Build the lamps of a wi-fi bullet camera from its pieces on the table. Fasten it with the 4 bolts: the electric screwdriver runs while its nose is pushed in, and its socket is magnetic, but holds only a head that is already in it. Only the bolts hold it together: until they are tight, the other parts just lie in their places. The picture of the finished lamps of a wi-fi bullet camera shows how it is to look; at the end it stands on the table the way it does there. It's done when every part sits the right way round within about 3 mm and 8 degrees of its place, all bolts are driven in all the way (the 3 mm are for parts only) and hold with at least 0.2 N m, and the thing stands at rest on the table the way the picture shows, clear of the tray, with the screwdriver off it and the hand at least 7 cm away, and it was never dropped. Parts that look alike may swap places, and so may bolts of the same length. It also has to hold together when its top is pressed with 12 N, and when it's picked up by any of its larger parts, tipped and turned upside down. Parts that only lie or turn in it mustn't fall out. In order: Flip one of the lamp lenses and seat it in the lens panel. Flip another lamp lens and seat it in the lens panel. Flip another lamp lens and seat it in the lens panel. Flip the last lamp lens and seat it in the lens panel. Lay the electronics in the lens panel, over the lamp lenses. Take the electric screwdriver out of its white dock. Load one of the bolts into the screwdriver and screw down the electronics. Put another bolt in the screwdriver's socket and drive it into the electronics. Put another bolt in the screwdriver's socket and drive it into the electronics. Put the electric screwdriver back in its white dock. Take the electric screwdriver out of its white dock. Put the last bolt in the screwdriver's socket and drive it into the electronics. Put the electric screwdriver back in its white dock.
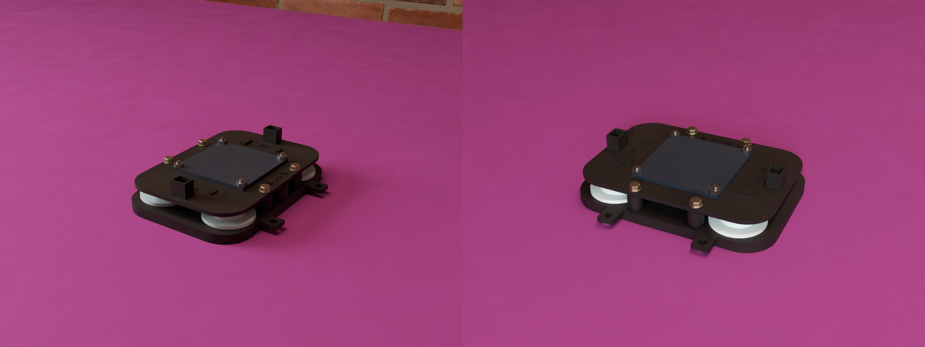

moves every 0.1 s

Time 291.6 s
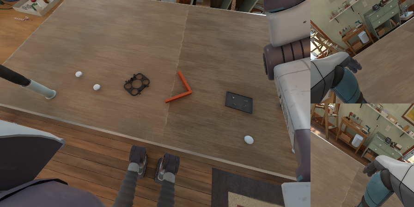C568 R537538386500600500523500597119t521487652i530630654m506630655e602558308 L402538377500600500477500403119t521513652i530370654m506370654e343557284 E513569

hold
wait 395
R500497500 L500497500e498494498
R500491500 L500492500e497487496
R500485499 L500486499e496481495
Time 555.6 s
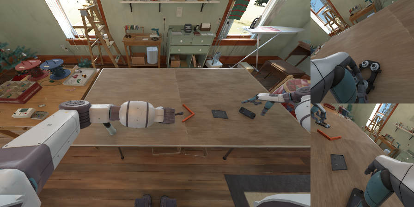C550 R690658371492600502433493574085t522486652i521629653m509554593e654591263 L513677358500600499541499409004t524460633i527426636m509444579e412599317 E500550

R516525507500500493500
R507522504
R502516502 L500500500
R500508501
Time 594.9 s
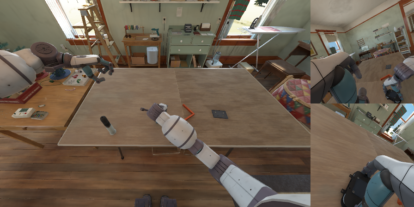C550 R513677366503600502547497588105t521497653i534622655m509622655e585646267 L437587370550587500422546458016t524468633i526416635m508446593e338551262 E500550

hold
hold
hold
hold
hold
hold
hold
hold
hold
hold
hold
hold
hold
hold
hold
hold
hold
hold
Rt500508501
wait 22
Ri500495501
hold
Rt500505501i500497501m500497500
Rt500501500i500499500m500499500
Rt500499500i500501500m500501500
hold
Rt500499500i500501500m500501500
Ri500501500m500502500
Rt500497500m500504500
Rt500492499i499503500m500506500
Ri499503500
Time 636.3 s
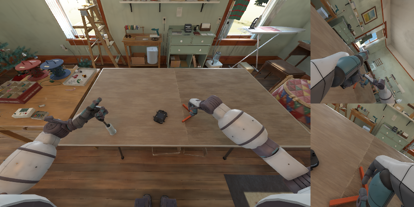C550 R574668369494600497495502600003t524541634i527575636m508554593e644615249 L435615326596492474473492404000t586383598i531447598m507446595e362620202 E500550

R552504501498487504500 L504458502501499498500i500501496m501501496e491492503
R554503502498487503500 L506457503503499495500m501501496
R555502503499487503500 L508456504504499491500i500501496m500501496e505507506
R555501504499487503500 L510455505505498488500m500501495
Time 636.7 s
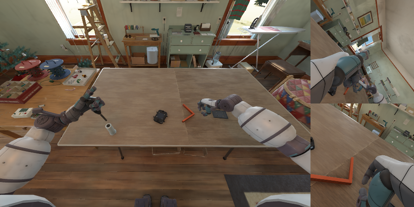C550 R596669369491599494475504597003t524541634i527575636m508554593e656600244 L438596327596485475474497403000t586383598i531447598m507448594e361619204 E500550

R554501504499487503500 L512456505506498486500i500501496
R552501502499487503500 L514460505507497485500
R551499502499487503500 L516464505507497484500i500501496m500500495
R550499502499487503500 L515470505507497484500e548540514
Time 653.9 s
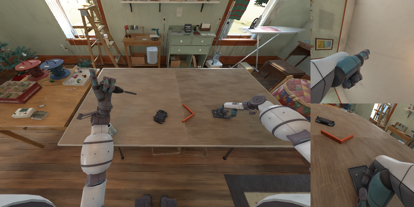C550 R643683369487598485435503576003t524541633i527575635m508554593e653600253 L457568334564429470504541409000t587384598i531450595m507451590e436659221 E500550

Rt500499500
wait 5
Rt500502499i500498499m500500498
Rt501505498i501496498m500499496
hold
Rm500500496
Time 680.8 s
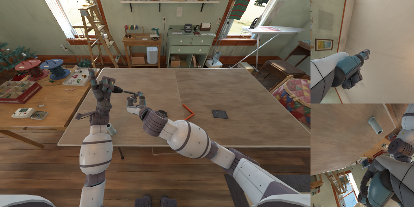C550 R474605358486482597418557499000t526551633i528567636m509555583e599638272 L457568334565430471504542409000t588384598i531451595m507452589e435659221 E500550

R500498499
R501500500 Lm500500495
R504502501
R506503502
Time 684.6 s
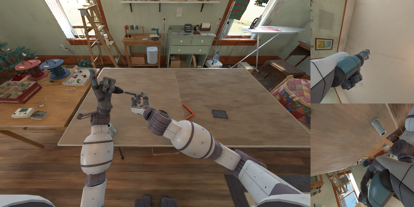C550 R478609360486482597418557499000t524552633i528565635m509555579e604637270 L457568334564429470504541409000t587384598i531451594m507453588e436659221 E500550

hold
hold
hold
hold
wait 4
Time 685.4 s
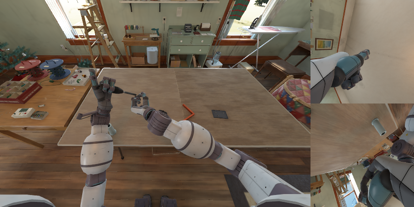C550 R478609360486482597418557499000t524552633i528565635m509555579e604637270 L457568334564429470504541409000t587384598i531451594m507453588e436659221 E500550

hold
hold
hold
hold
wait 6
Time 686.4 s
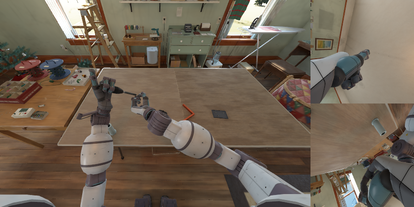C550 R478609360486482597418557499000t524552633i528565635m509555579e604637270 L457568334564429470504541409000t587384598i531451594m507453588e436659221 E500550

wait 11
Li500500495
hold
Lm501499495
hold
hold
hold
hold
hold
hold
hold
hold
hold
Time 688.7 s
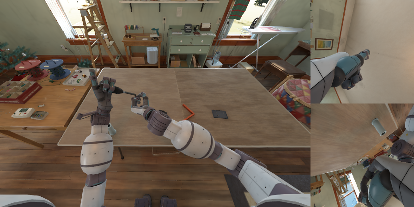C550 R478609360486482597418557499000t524552633i528565635m509555579e604637270 L457568334564429470504541409000t587384598i531451594m507453588e436659221 E500550

hold
hold
hold
hold
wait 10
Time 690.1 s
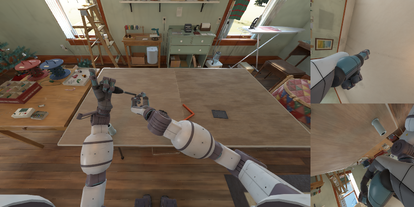C550 R478609360486482597418557499000t524552633i528565635m509555579e604637270 L457568334564429470504541409000t587384598i531451594m507453588e436659221 E500550

hold
hold
hold
hold
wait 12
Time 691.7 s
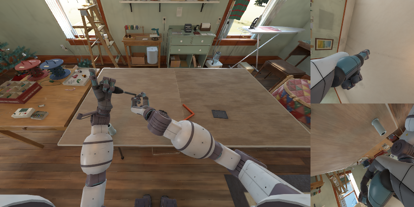C550 R478609360486482597418557499000t524552633i528565635m509555579e604637270 L457568334564429470504541409000t587384598i531451594m507453588e436659221 E500550

hold
hold
hold
hold
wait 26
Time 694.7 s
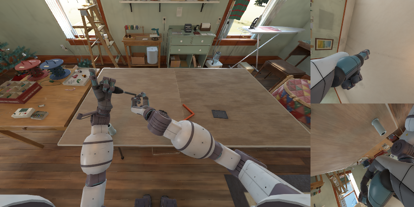C550 R478609360486482597418557499000t524552633i528565635m509555579e604637270 L457568334564429470504541409000t587384598i531451594m507453588e436659221 E500550

hold
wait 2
Rt501504498m500500501
Rt501508496i501492495m500500502
R500501500499500501500t502510495i502490494
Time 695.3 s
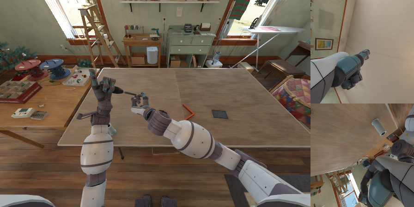C550 R478609360486482597418557499000t524552633i528565635m509555581e604637270 L457568334564429470504541409000t587384598i531451594m507453588e436659221 E500550

R500502499496501503500t501503501i500497501m500500503
R502503499493501505500t499484513i496517513m500500507
R504503499489502507500t497466518i493534517m500500508
R505504500486503508500t498464515i495531512m500500508
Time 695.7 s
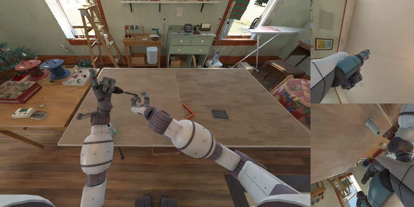C550 R479611360490494599413549494023t523529649i523590651m509555589e603637269 L457568334564429470504541409000t587384598i531451594m507453588e436659221 E500550

R504505500485503509500i497521504m500500505
R504505501485503510500
R505505501484503510500t499496500
R506505501484502510500
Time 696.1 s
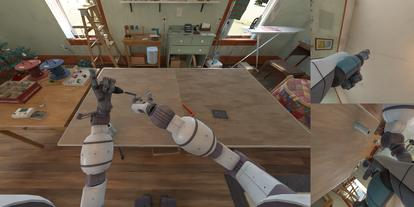C550 R481614360493516599407534488045t522513652i521603653m509555592e602638269 L457568334564429470504541409000t587384598i531451594m507453588e436659221 E500550

R507505501484502510500t498499500
R507505501484503510500t500499500
R507505501484503510500
R506506500484503510500
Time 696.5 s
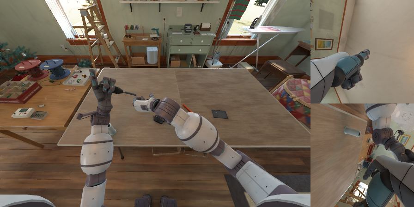C550 R484617360493537592402516486046t521512652i521603653m509555592e602638269 L457568334564429470504541409000t587384598i531451594m507453588e436659221 E500550

R507506500485503510500
R507506501485503509500e499502496
R507507501484503509500
R506506502484503510500
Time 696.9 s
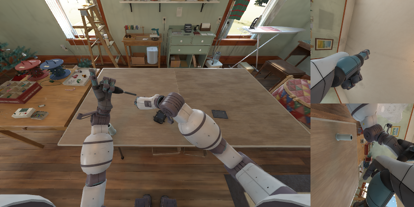C550 R487621360490557582401499489047t521512652i521603653m509555592e602639268 L457568334564429470504541409000t587384598i531451594m507453588e436659221 E500550

R506506503484503510500
R507506502485503510500
R507506502485502510500
R507507502484502510500
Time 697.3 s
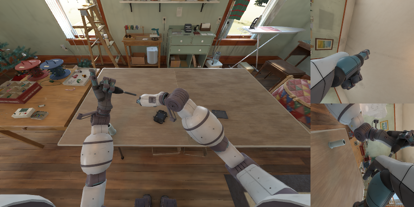C550 R490624360483572567402482495047t521512652i521603653m509555592e603639267 L457568334564429470504541409000t587384598i531451594m507453588e436659221 E500550

R507507502484503510500
R507508501484503510500e498504494
R507507502485503510500
R508506503485503510500
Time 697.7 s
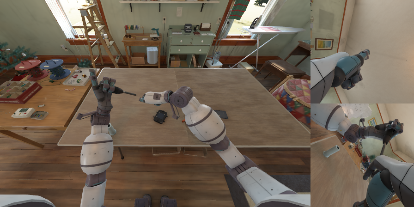C550 R492628360474583550406467505047t521512652i521603653m509555592e603640265 L457568334564429470504541409000t587384598i531451594m507453588e436659221 E500550

R508506503484503510500
R508508503484503509500
R507509502485503509500
R507509501485502510500
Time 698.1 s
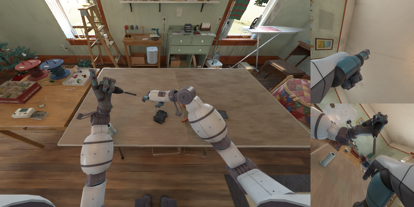C550 R495631360463588531412456518047t521512652i521603653m509555592e603640263 L457568334564429470504541409000t587384598i531451594m507453588e436659221 E500550

R508508502484503510500 L501500500
R508508502484503510500 L502502501500500501500
R507508502485503510500 L508507503499500503500
R507510502485503510500e493506493 L514513506498500505500
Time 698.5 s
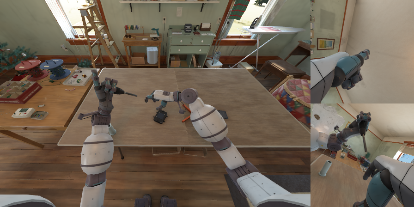C550 R498635360450586512420449532047t521512652i521603653m509555592e603642260 L459571335566430471503540408000t587384598i531451594m507453588e436659221 E500550

R508510503484504509500 L522519509496500508500
R508511502484505507500 L528525511495500510500
R510511502485507505500 L532529513494499511500
R512512501485508503500 L534530515494499512500
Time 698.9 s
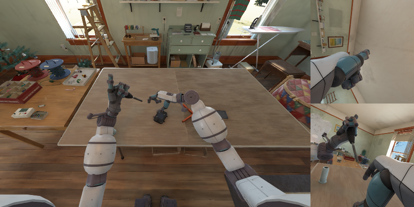C550 R501639360442582497429452551047t521512652i521603653m509555592e601644257 L472583340575438477498532405000t587384598i531451594m507453588e433658220 E500550

R514512501485509501500 L534530514494500512500e483497502
R513512501485510500500 L533530513494499513500
R512513501485510500500 L533530515494499513500
R513514501485510499500 L534527517493499513500
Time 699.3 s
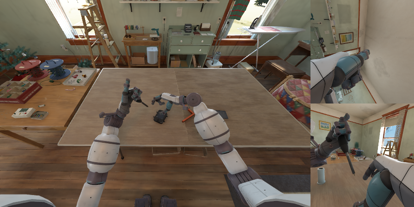C550 R507645361441579487438465570047t521512652i521603653m509555592e603644254 L487596347584449482493523403000t587384598i531451594m507453588e427658222 E500550

R513513501485510499500 L535526519493499514500
R513512501485511500500 L536526520493499515500
R514512501485511500500 L535523520493499515500
R514512501485510500500 L535521519492499515500e470490525
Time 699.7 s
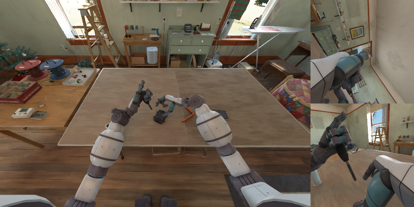C550 R513650361438575478450483585047t521512652i521603653m509555592e605644252 L502608356592464487490511401000t587384598i531451594m507453588e421656229 E500550

R513512501485510499500 L536519518493499515500
R513513500485510499500e500502495 L537518517493499514500e467486533
R513514500486510500500 L532519515494498512500
R513516501487509500500 L525521512495498511500
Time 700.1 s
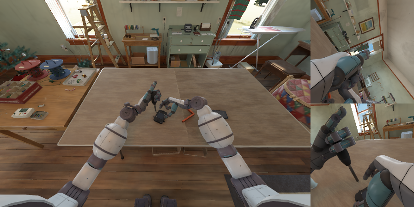C550 R518655360434569471463503593047t521512652i521603653m509555592e605645249 L517617362597479490489499401000t587384598i531451594m507453588e411651241 E500550

R511518501490507499500 L516522507497499508500
R507520500492505499500 L508523503
R503521499495503500500 L504521501
R501518499 L502514501500499502500
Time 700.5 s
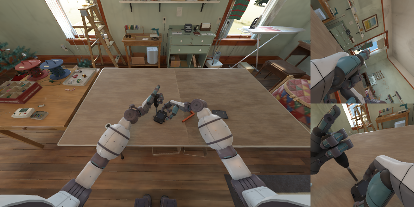C550 R521664361432566469469513594047t521512652i521603653m509555592e605645248 L521626364598483491490497401000t587384598i531451594m507453588e412651243 E500550

R500511499 L501508500
R499506499 L500504500
hold
hold
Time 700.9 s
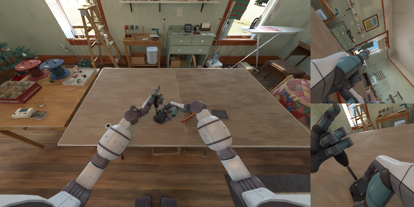C550 R520666360432567469469513594047t521512652i521603653m509555592e604646247 L521628364598484491491496400000t587384598i531451594m507453588e413652242 E500550

hold
hold
hold
hold
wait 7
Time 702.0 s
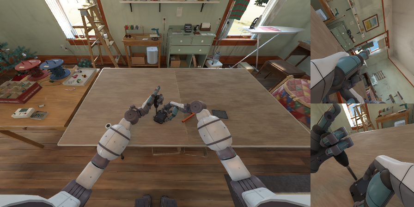C550 R520666360432567469469513594047t521512652i521603653m509555592e604646247 L521628364598484491491496400000t587384598i531451594m507453588e413652242 E500550

R500500500
hold
hold
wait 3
L500500499500500501500
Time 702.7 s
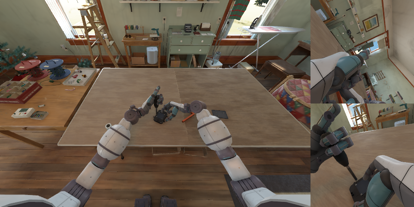C550 R520666360432567469469513594047t521512652i521603653m509555592e604646247 L521628364598484491491496400000t587384598i531451594m507453588e413652242 E500550

L499502498499500502500
L497504498499500503500
L497504499
L498504500
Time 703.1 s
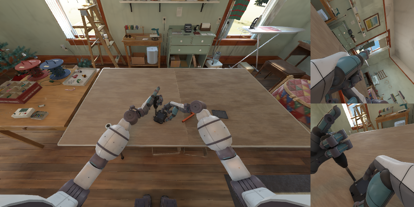C550 R520666360432567469469513594047t521512652i521603653m509555592e604646247 L520630363599486492491495401000t587384598i531451594m507453588e410651242 E500550

hold
hold
hold
L500500499
hold
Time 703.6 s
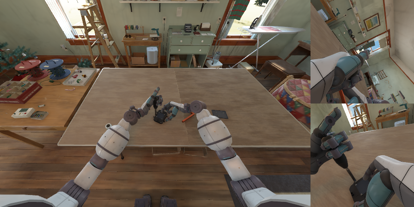C550 R520666360432567469469513594047t521512652i521603653m509555592e604646247 L520630363599486492491495401000t587384598i531451594m507453588e411651242 E500550

hold
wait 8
L501499500
L501500500
L501500500
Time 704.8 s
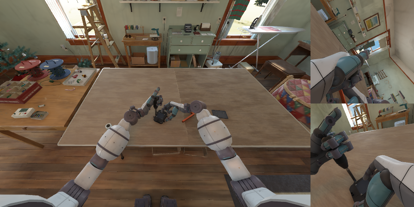C550 R520666360432567469469513594047t521512652i521603653m509555592e604646247 L520631363599486492491495401000t587384598i531451594m507453588e411651242 E500550

hold
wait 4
L500500499
hold
L500500500
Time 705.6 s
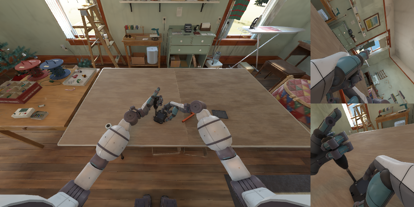C550 R520666360432567469469513594047t521512652i521603653m509555592e604646247 L520631363599486492491495401000t587384598i531451594m507453588e411651242 E500550

L501499501
L500500501
hold
L499500500
L499499500
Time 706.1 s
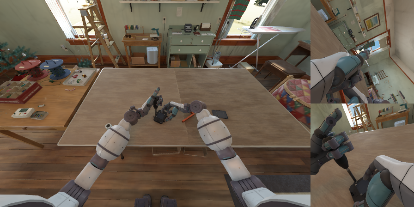C550 R520666360432567469469513594047t521512652i521603653m509555592e604646247 L520631363599486492491495401000t587384598i531451594m507453588e411651242 E500550

L499499499
L500500498
hold
L502500499
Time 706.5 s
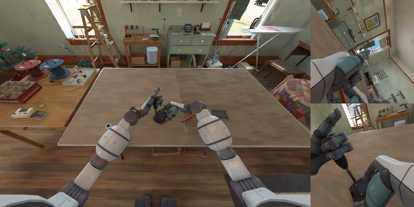C550 R520666360432567469469513594047t521512652i521603653m509555592e604646247 L520631363599486492491495401000t587384598i531451594m507453588e411651241 E500550

L502499501
hold
L500500502
L499500501
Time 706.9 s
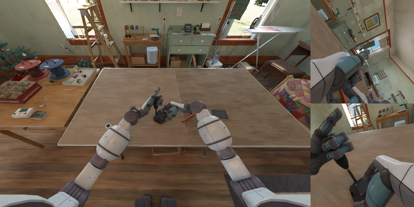C550 R520666360432567469469513594047t521512652i521603653m509555592e604646247 L521631363599486492491495401000t587384598i531451594m507453588e412651242 E500550

hold
L499500499
hold
hold
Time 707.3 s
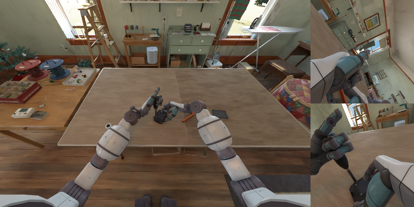C550 R520666360432567469469513594047t521512652i521603653m509555592e604646247 L520631363599486492491495401000t587384598i531451594m507453588e411651242 E500550

hold
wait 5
Le539514484
hold
hold
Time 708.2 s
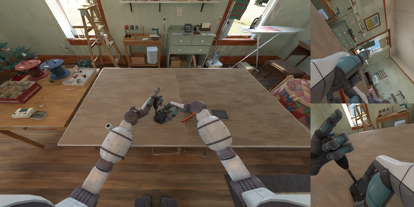C550 R520666360432567469469513594047t521512652i521603653m509555592e604646247 L520631363599486491491495401000t587384598i531451594m507453588e421655237 E500550

L500498501500500501500
L499500500
hold
hold
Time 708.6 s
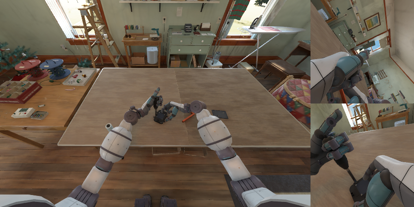C550 R520666360432567469469513594047t521512652i521603653m509555592e604646247 L520631363599486491491495401000t587384598i531451594m507453588e421655237 E500550

hold
hold
hold
hold
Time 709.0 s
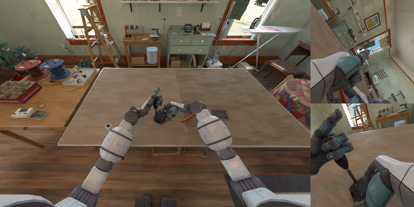C550 R520666360432567469469513594047t521512652i521603653m509555592e604646247 L520631363599486491491495401000t587384598i531451594m507453588e421655237 E500550

hold
hold
hold
L500500500
hold
hold
hold
hold
hold
L500500500
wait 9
Le510503496
